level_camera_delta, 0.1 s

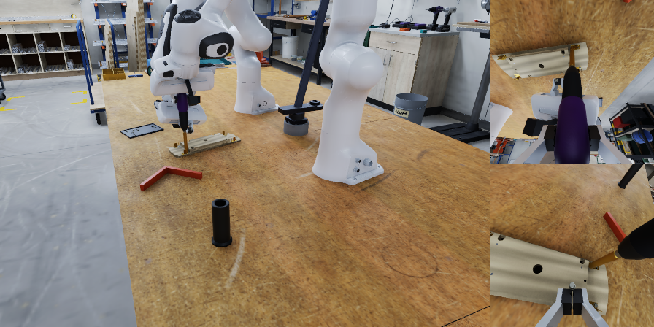R -207 443 1195, 41 64 -65, -67 -28 -69, 2. L -208 306 1122, -20 90 38, -89 0 -45, 34. Camera 509, 0 44 90, 100 0 0

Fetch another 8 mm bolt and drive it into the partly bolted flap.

R517510488505517475499 L500504501500500500466
